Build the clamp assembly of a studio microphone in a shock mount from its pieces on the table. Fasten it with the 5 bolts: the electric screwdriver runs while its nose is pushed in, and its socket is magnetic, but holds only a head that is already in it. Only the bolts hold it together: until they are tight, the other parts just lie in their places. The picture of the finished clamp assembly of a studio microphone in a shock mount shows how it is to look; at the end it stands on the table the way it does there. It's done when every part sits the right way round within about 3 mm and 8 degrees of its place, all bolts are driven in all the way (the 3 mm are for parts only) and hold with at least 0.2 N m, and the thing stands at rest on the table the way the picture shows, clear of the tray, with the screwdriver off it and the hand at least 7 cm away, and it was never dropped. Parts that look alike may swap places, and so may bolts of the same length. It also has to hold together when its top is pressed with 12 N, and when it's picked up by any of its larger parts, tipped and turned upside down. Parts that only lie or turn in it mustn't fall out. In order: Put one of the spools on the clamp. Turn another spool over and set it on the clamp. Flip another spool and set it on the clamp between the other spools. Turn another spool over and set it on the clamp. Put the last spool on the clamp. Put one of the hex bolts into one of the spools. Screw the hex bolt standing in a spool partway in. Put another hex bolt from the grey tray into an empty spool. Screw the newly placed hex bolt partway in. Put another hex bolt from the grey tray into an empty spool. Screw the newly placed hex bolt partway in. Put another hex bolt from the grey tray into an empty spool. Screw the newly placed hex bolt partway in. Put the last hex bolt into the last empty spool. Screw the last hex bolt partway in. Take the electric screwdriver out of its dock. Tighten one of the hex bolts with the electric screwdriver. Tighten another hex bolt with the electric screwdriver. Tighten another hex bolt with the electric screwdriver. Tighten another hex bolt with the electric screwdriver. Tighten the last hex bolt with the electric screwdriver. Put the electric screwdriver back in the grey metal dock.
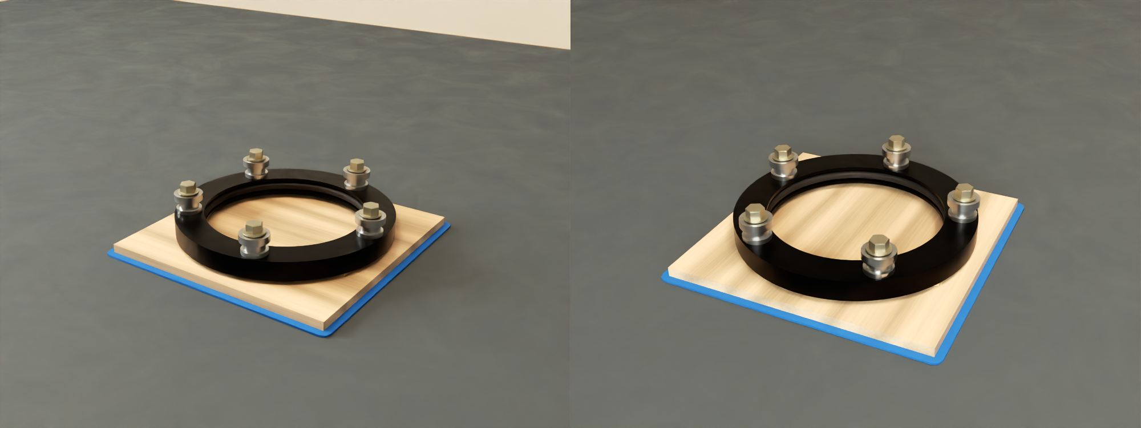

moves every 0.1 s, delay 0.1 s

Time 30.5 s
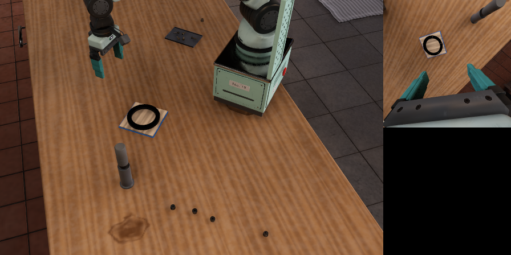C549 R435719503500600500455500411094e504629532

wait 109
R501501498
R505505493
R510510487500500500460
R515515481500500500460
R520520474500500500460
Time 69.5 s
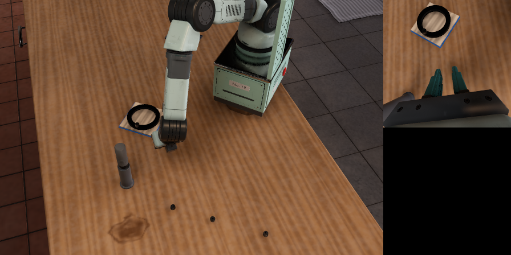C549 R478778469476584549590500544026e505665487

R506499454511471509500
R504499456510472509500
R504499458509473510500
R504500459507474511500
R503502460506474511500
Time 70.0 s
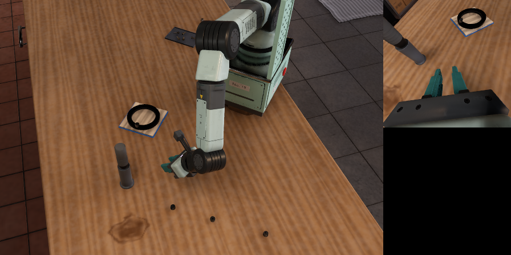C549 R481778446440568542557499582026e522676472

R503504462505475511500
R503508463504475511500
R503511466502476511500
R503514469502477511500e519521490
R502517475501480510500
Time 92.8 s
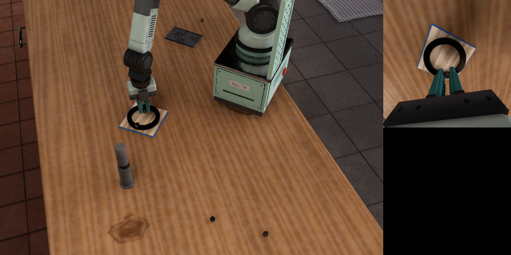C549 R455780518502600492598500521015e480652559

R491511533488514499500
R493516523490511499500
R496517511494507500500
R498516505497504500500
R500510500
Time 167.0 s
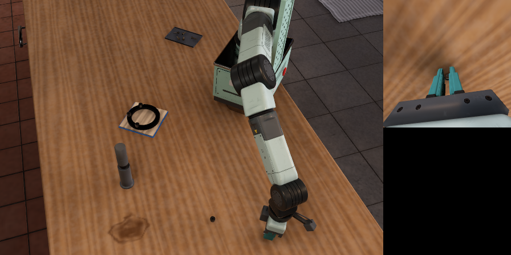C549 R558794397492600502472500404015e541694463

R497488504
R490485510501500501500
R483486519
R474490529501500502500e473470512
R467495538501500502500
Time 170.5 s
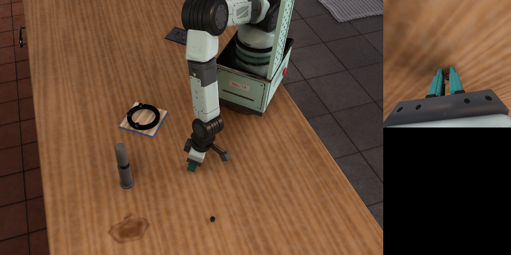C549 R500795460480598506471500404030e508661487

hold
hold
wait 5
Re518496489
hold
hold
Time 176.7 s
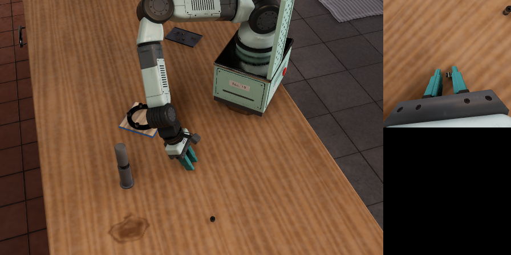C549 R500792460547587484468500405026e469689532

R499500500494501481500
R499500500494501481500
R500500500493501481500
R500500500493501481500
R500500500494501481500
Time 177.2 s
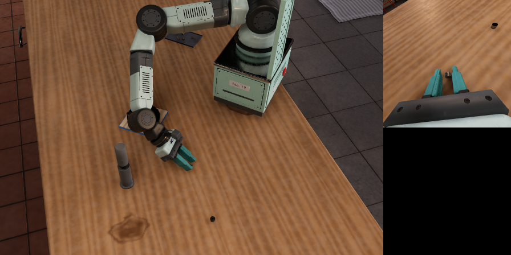C549 R500792460573564474466500406026e467711544

R500502500494501484500
R500503501495501488500
R500503500497500493500
R499501500
R500500500
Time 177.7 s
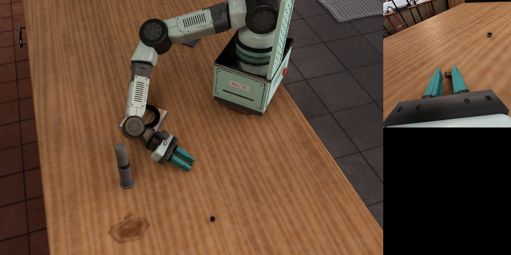C549 R499792460583547470466500406026e469723545

R500500500500500500484
hold
hold
hold
hold
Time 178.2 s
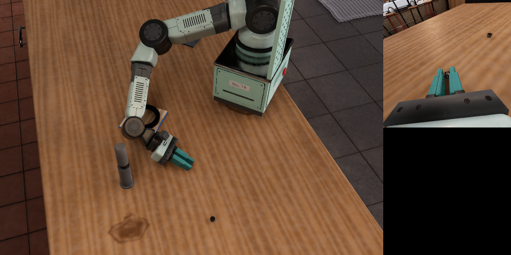C549 R499792460583547470466500406015e469723545

hold
R500500500500500500494
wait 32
R500499500
R500494500501501501500e499497504
R499489501502501503500
R497483504503503508500
R494479509505505512500
R490479515507506516500
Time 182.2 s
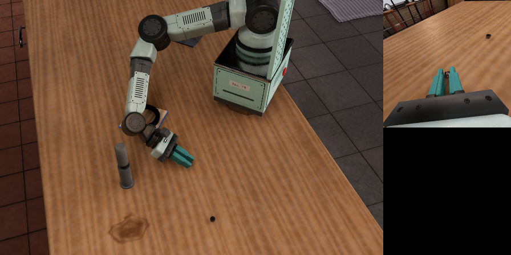C549 R499787461578554469463500407015e467712550

R486483520508507517500
R483487523509507518500
R483491525510507518500e505445508
R482495526510507519500
R481498526510507518500
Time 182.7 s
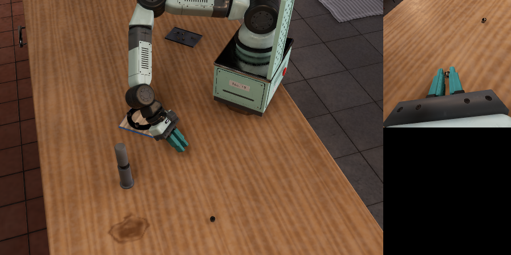C549 R491780472553580471451501413015e468683555

R481499525511507517500
R482500525512508517500
R481500526513508517500
R480500527513507517500
R480501528514507517500
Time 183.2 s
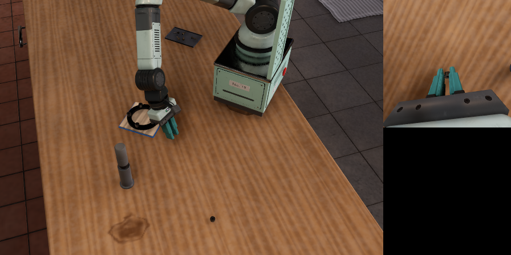C549 R481780486522596484439501420015e477658543

R480501528514508517500
R480501527514508516500e528476455
R480501528515508516500
R481505527515507515500
R483508525515507514500
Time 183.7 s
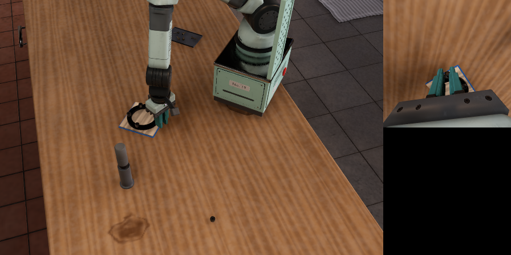C549 R470781502490599510428500431015e491647520

R486513519514506512500
R490516513512505510500e513520458
R495516507508503506500
R499512502
R500507500
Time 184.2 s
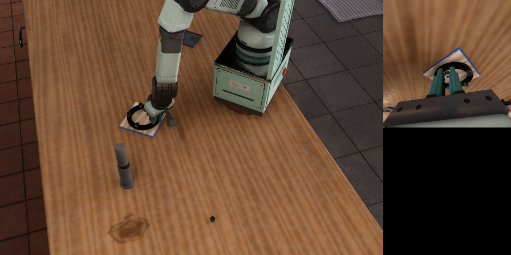C549 R465787508478594527423501437015e497654502

hold
hold
hold
R501500500
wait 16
R500501499
R500503499
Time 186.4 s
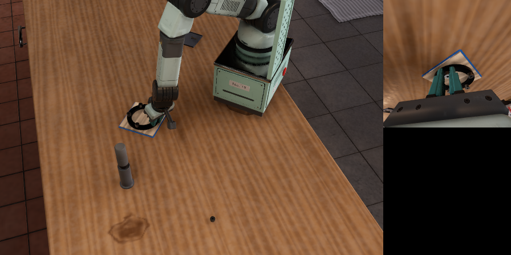C549 R466789507478594527423501436015e497655502

R500504498
R500504499
R500502499500500501515
R500501500500500501506
hold
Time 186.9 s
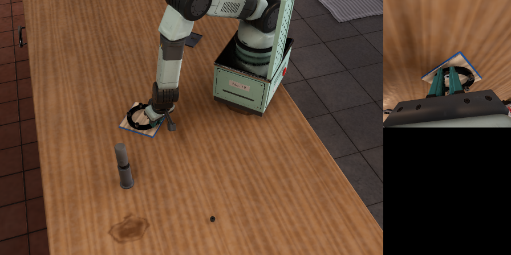C549 R466790507477593528423500436019e497656500

hold
hold
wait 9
Re512501486
hold
hold
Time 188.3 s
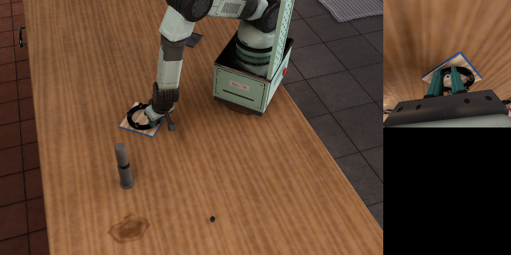C549 R466790507477593527423500436021e500657496

hold
hold
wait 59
R500498500
R500491500
R501485498500500499505
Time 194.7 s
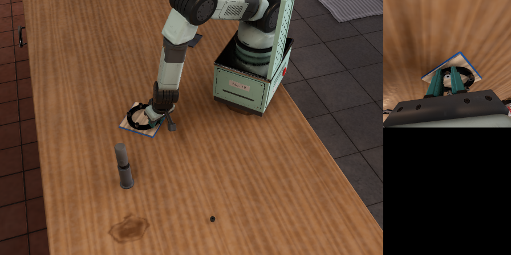C549 R466790507477593527423500436021e501655497

R504481492499500499500
R508482484498500499500
R515488471497500498500
R521495461497500497500
R526498452496500497500
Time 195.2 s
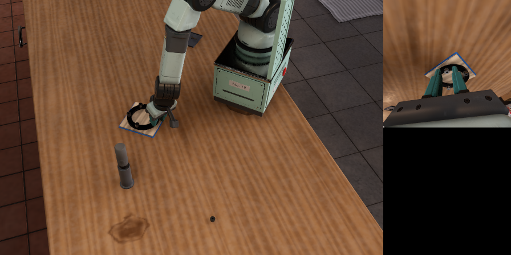C549 R470782498480595524423500436026e503649501

R527499449496500496500
R526499449496500496500
R527499449496500497500
R527500449496500497500
R526501450496500496500e504510488
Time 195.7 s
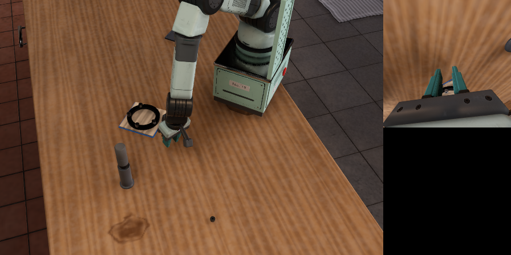C549 R484781472485597518423500436026e507651494

R525501450496500496500
R526501450496500497500
R527501449495500497500
R527501448495500497500e506517484
R525501450496500497500
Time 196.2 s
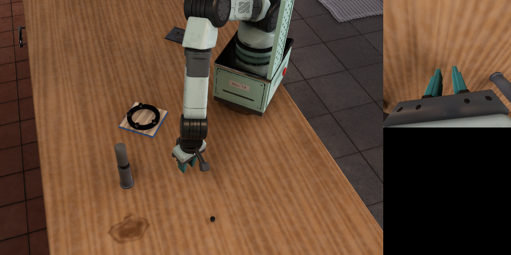C549 R498782446491599511423500436026e511659486

R526501449496500497500
R525501451496500497500
R524502452496500497500
R523507456496500497500
R519512464496500497500
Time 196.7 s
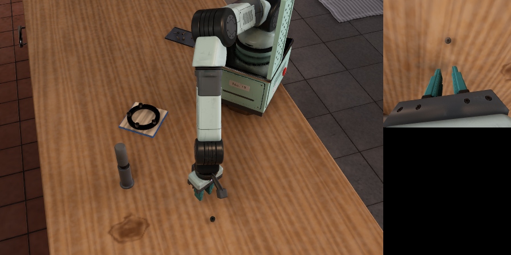C549 R511782420497600505423500437026e516670477

R514518474497500498500
R508519483497500499500
R504517491
R501512496
hold
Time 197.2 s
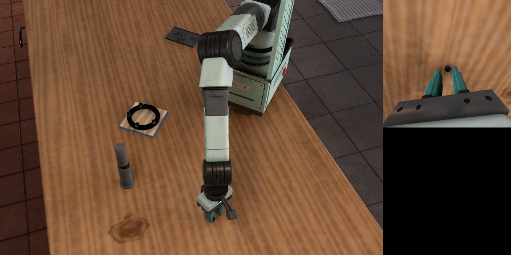C549 R516791410500600501423500436026e519681472

hold
R500500500
R500500500500500499500
hold
hold
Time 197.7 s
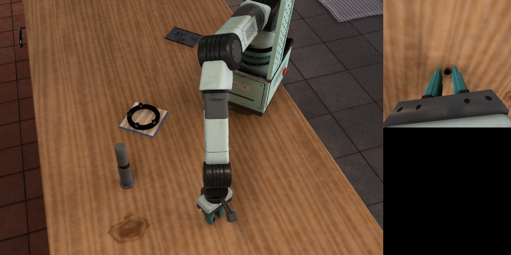C549 R516792410500600500423500437026e518681472

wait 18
R500501500
R499505500499499501500
R499507501
R499507501
R500505500
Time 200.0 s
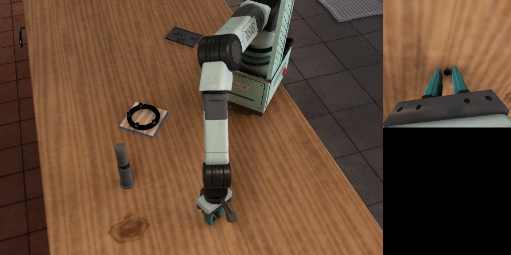C549 R516794410500600500423499436026e519682472

hold
R500501500500499500484
hold
hold
hold
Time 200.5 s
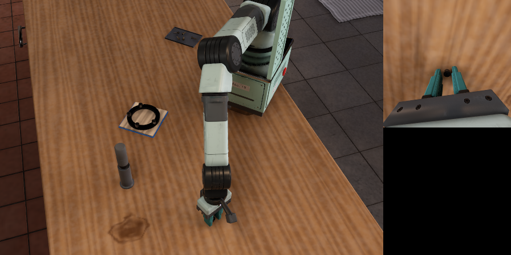C549 R516795410500600500424499435016e519683472

hold
hold
R500500500500500500494
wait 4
Re517495493
hold
hold
hold
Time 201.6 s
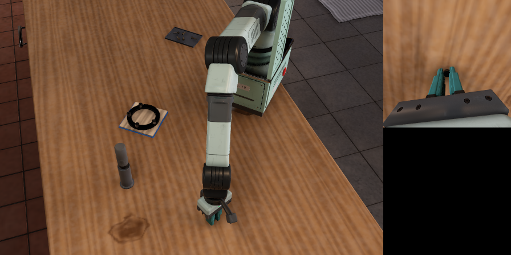C549 R516795410500600500424499435015e523681470

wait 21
R500498500
R501493500500501500500
R500486502500502500500
R497478508500504500500
R492474518500506500500
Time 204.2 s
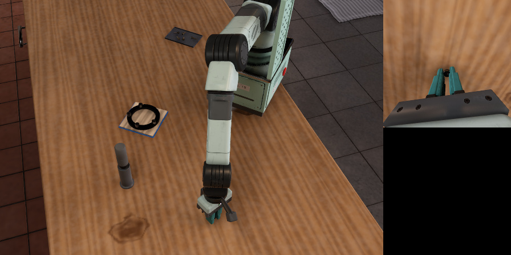C549 R516790411499600499422499437015e523676472

R488474530500507500500
R484479540501508499500
R480487546501509499500
R478494549501509500500
R478499549500509500500
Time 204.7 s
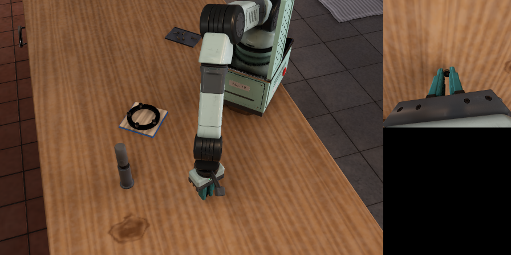C549 R507781431500600500414500449015e517659482

R476500550500510500500
R478499549501509500500e482484523
R478499550501509500500
R479500550500509500500
R479501551500509500500
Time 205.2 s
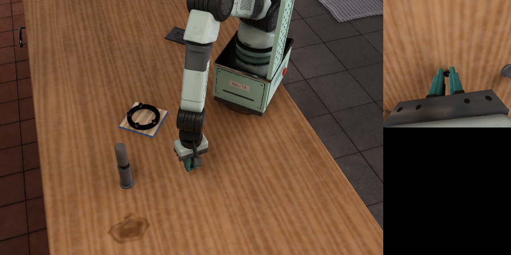C549 R497780455500600500407500463015e509650494

R479501551501509500500
R479499549501509499500
R479500548500509499500
R478500549500510500500
R478501549500509500500
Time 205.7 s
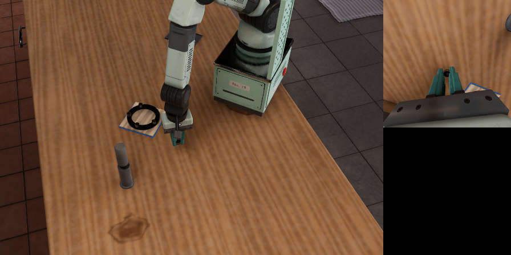C549 R486781480500600500402500479015e501645507

R477500550500509500500
R477500548500509500500
R478500548501509500500
R479501549501509500500
R481502546500509500500
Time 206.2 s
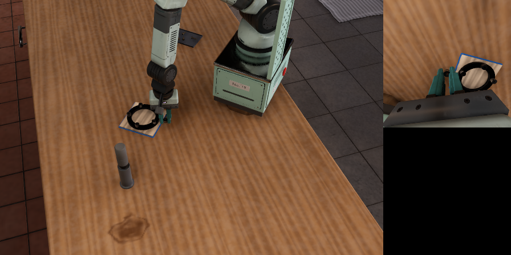C549 R474781506500600500400500495015e492644523

R482505541500508500500
R485509534500506500500
R490514523500505500500
R494516514500504500500
R496515507
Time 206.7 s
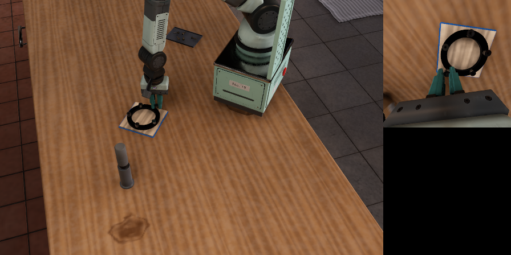C549 R466786524501600500400501508015e484649534

R498510501
hold
hold
hold
hold
hold
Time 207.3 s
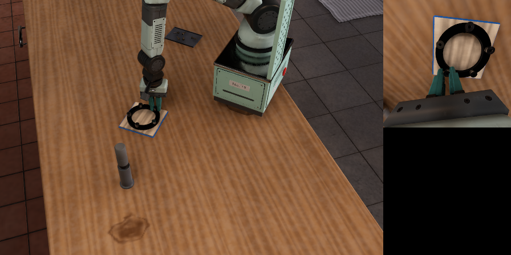C549 R466789524500600500400500508015e483651533

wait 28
R500502500
R500504500
R500504500
R500502500500500500515
R500501500500500500506
hold
